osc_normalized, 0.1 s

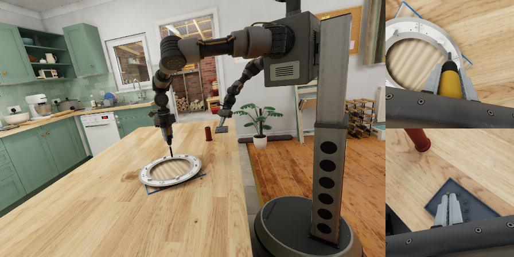R 558 -77 49, 11 60 -79, 98 -18 1, 2. L 561 442 137, 0 1 -100, 0 -100 -1, 30. Base. Camera -186 1061 440, 65 -71 -28, -76 -63 -15

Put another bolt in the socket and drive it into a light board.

[0.000, 0.000, 0.000, 0.000, 0.000, 0.000, 1.00, 0.000, 0.000, 0.000, 0.000, 0.000, 0.000, 0.98, 0.000, 0.000, 0.000]
